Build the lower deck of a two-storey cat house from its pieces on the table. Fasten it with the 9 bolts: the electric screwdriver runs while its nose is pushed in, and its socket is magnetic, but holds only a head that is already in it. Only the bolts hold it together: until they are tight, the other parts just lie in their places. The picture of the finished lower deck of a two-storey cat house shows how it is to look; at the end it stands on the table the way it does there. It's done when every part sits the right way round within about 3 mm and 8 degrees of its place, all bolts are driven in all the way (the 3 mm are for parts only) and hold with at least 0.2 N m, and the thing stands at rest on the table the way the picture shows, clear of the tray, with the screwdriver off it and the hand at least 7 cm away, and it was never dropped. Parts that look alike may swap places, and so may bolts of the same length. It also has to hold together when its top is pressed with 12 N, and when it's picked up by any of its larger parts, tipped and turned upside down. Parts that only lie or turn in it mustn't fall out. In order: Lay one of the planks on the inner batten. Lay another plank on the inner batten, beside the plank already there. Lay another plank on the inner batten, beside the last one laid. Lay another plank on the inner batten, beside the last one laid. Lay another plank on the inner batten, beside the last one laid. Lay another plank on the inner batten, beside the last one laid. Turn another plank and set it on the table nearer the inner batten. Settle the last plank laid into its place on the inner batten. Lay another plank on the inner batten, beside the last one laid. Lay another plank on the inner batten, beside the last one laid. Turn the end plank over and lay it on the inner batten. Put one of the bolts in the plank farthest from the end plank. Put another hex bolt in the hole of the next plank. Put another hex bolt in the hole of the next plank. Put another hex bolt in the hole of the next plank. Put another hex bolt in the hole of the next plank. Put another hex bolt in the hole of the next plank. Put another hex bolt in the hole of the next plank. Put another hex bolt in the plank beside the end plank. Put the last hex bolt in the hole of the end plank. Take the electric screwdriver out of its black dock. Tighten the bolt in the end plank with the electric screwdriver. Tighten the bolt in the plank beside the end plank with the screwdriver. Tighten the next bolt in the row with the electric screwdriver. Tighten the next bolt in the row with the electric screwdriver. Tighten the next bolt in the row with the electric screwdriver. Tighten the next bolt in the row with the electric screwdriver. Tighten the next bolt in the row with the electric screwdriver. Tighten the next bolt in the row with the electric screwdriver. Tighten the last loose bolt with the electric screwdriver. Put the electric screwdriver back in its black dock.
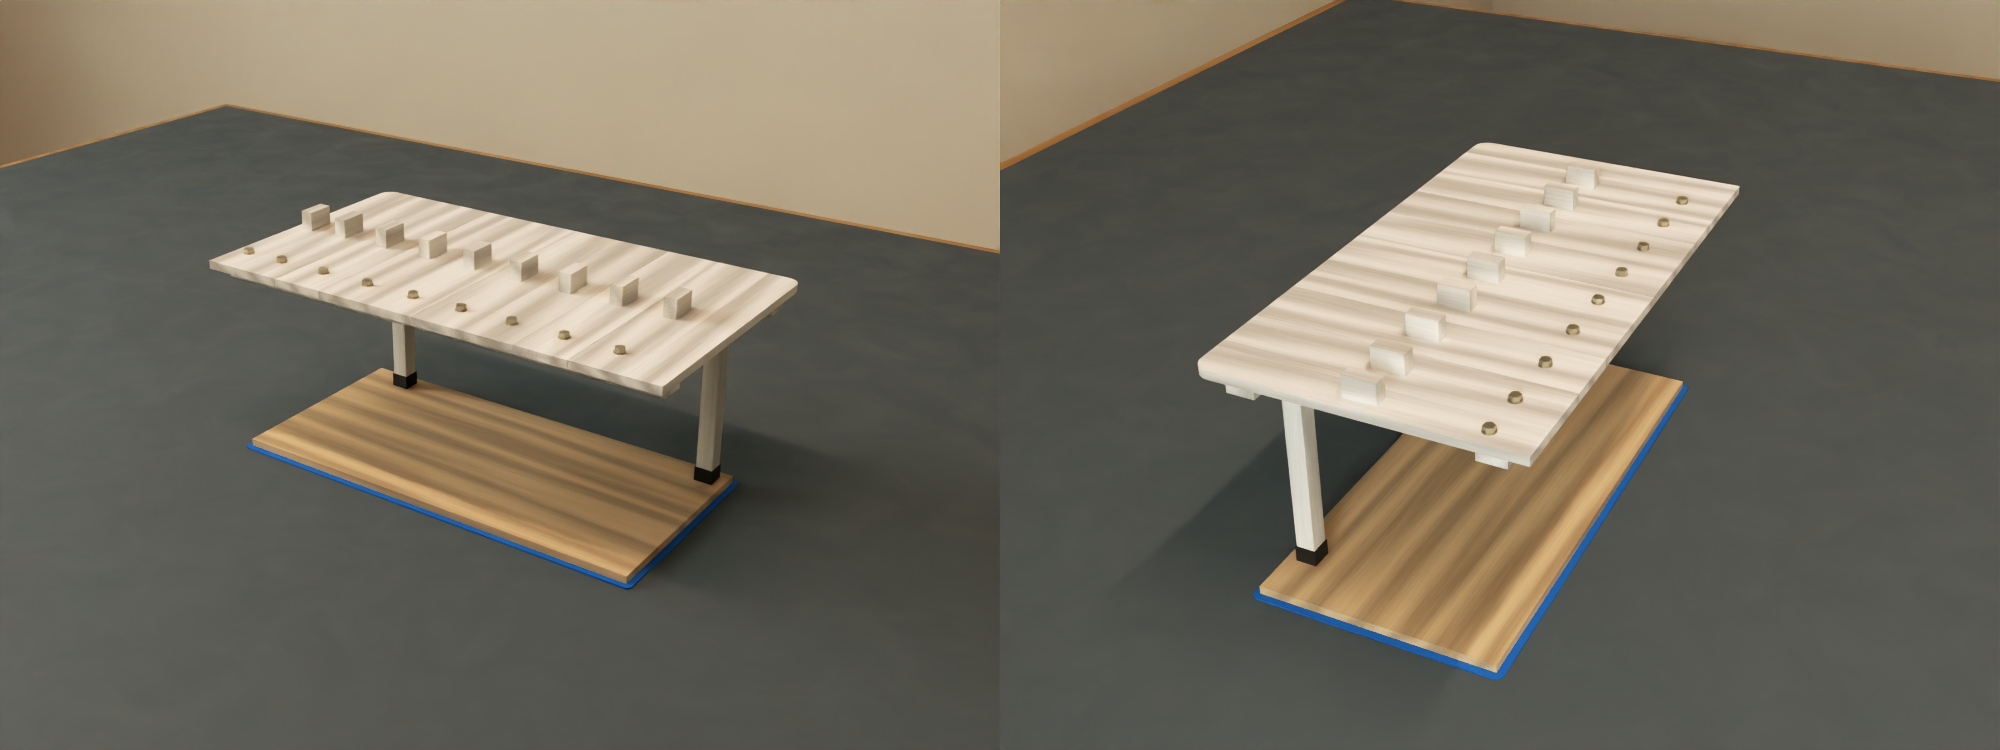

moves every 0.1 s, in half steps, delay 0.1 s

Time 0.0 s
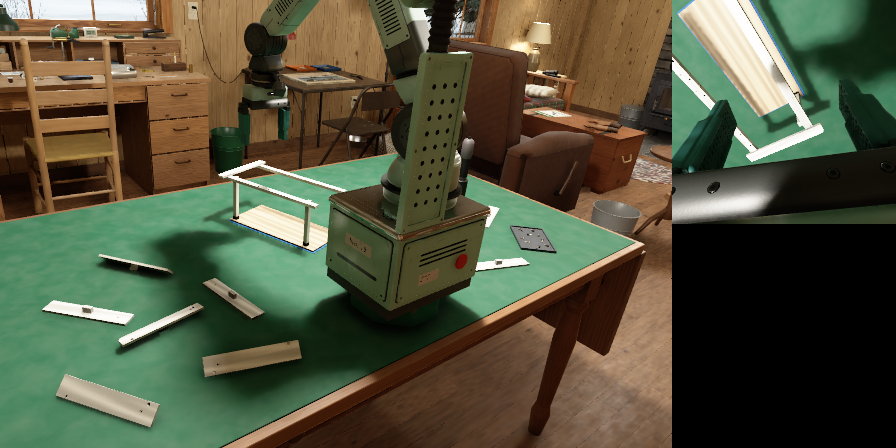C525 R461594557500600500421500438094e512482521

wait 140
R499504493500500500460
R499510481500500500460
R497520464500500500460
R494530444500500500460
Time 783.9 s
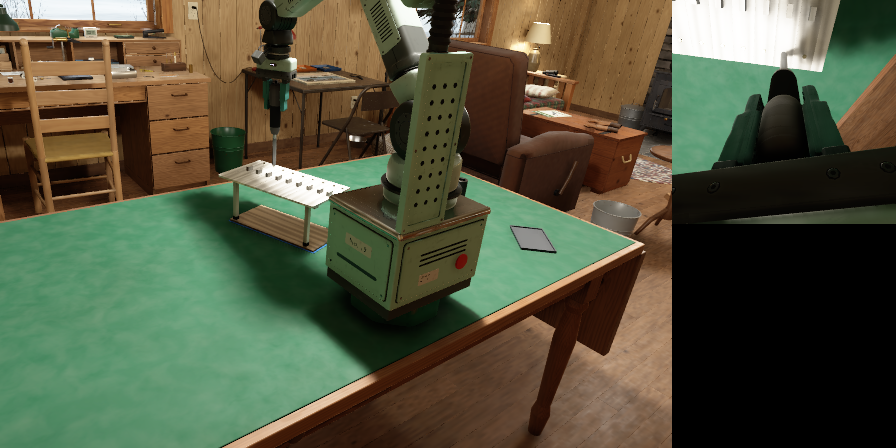C525 R463584599500600501403500525034e514492544

hold
hold
hold
hold
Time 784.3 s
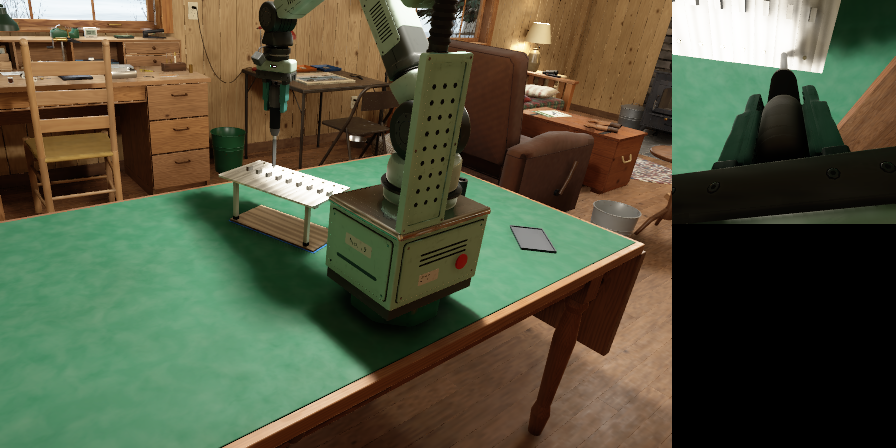C525 R463585599500600500403500526034e513493545

R501508498
hold
hold
R502508501
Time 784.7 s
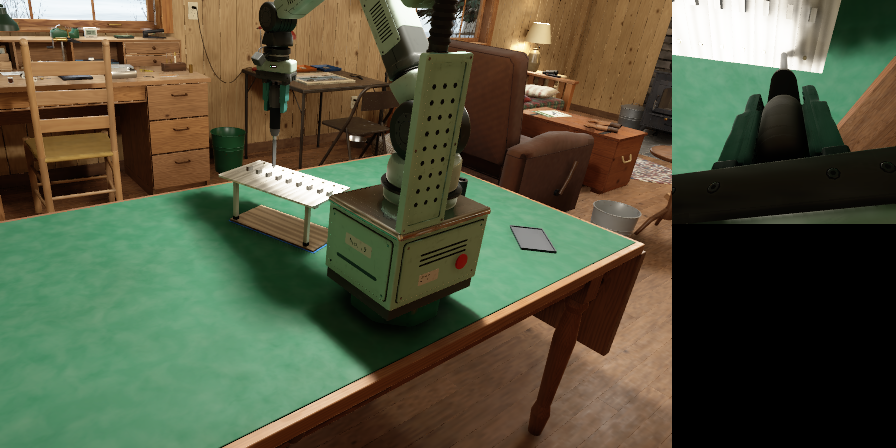C525 R463585599500600501403500525034e514493544

hold
hold
hold
hold
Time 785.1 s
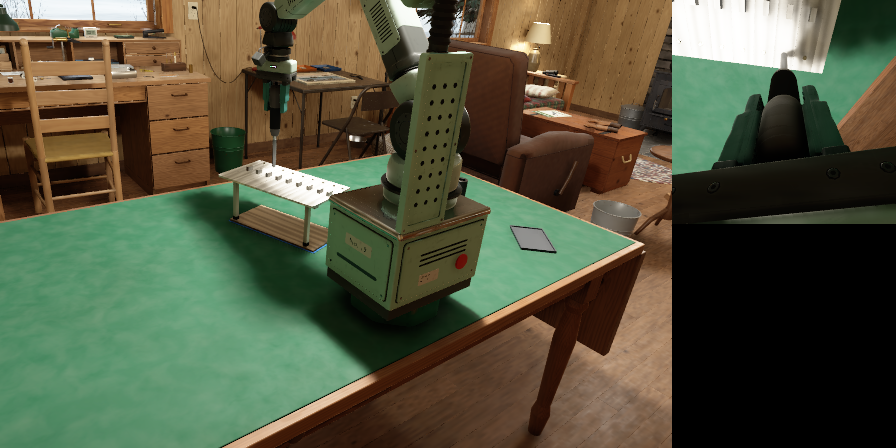C525 R463585599500600500403500526034e514493545

hold
hold
hold
R500508500
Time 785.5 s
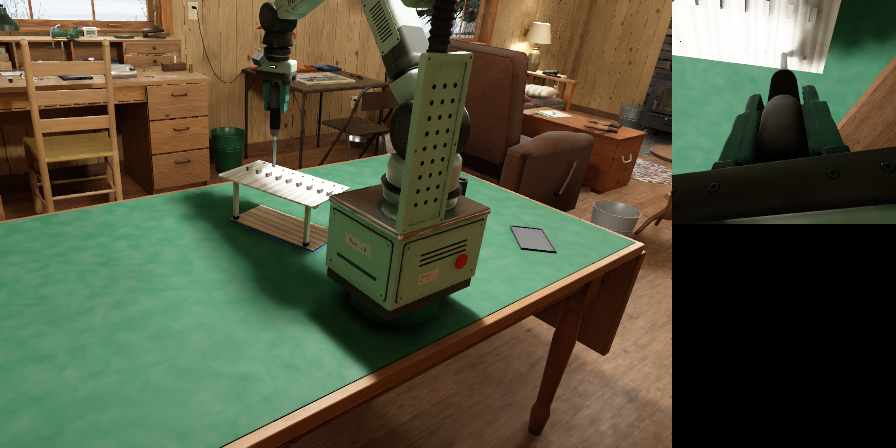C525 R463585599500600500403500526034e514493545

hold
R500508500
hold
hold
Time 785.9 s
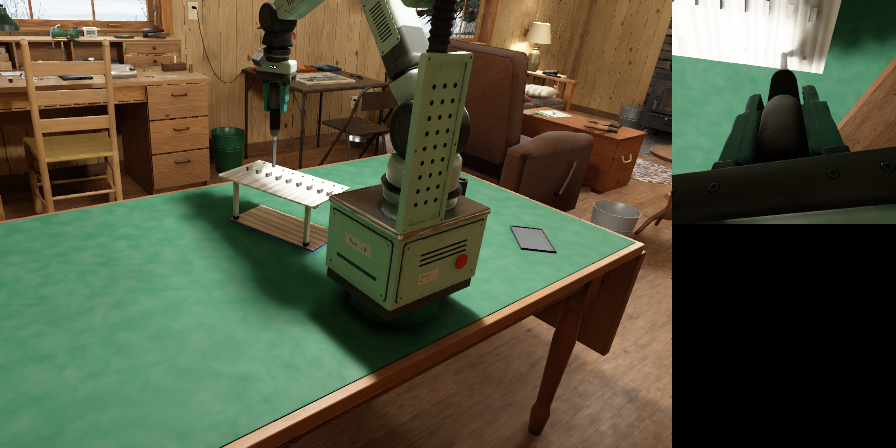C525 R463585599500600500403500525034e513493545

hold
R500508500
hold
hold
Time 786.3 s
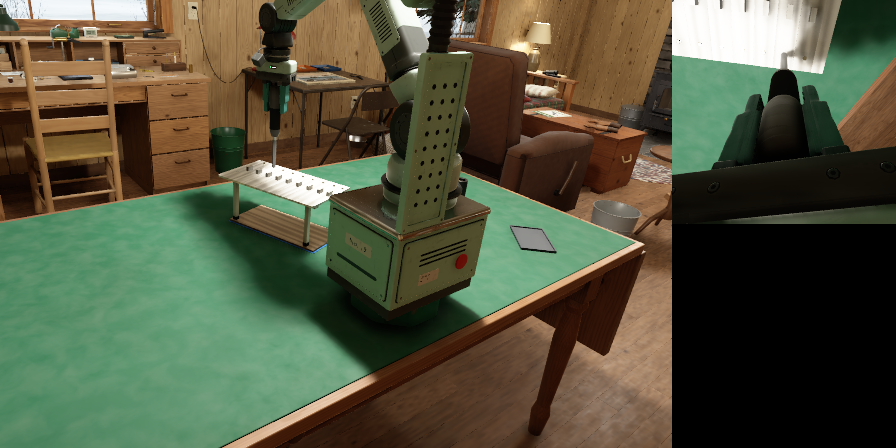C525 R463585599500600500403500525034e513493545

hold
hold
hold
hold
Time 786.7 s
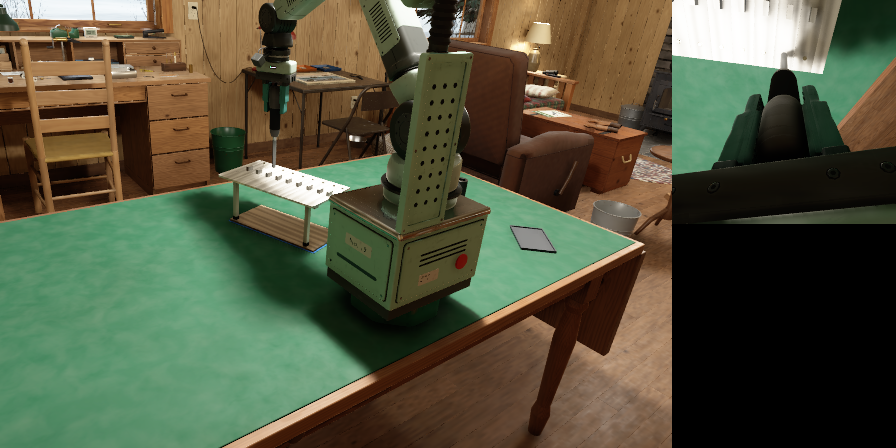C525 R463586599500600500403500525034e513493545

R502508501
hold
R500508500
hold
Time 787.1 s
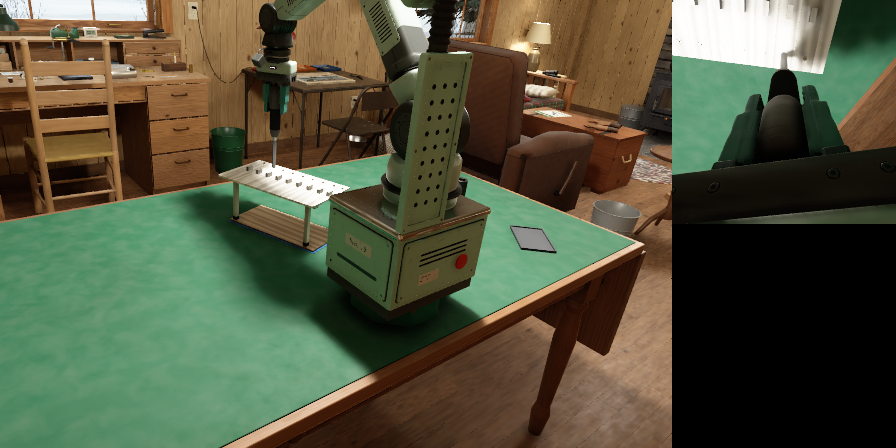C525 R463586599500600500403500525034e513493545

hold
R500508500
hold
hold
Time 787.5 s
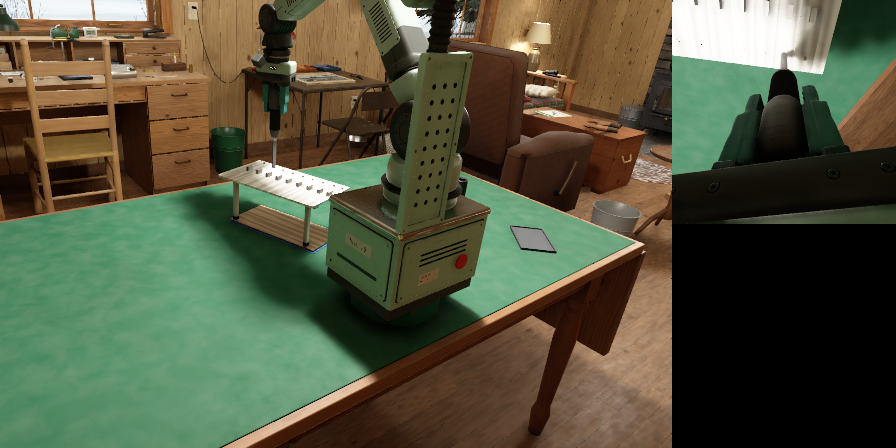C525 R463586599500600500403500525034e513493545

hold
hold
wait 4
R500500500
R501488498
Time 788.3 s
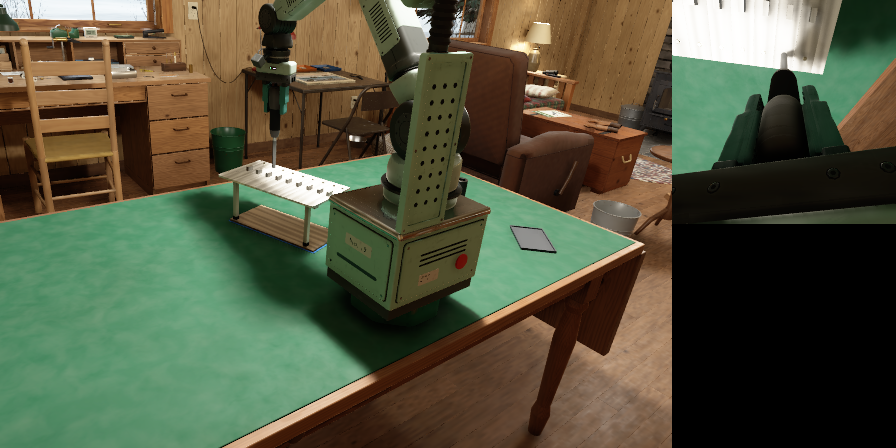C525 R463586599500600500403500525034e513493545

R497480505
R489478517
R484482521
R487494516
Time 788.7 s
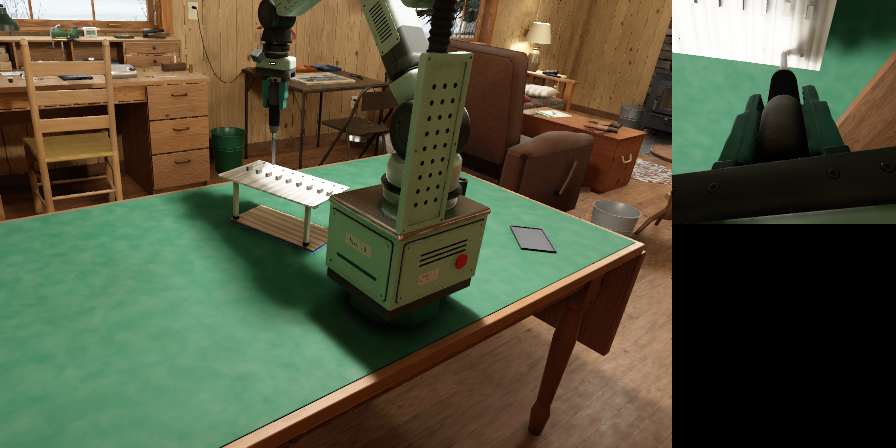C525 R462583601500600501403500526034e513493545

R492498511
hold
hold
hold
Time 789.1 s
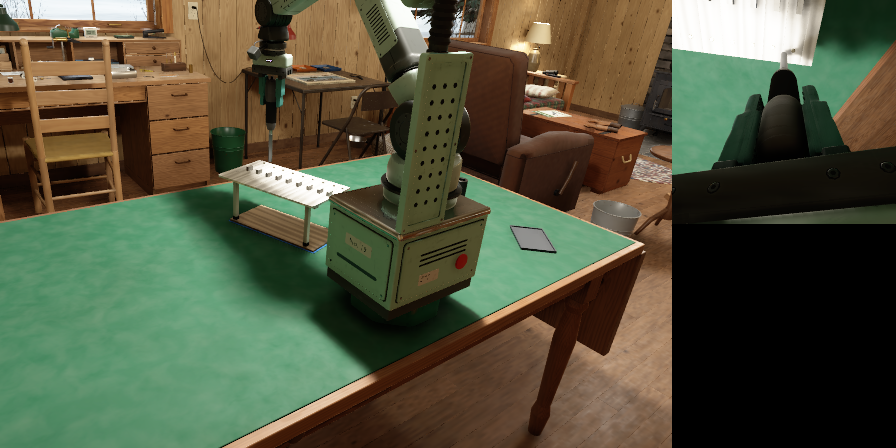C525 R460582603500600500403500526034e511495547

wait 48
R497498501
R493498501
R488498500
R488500500
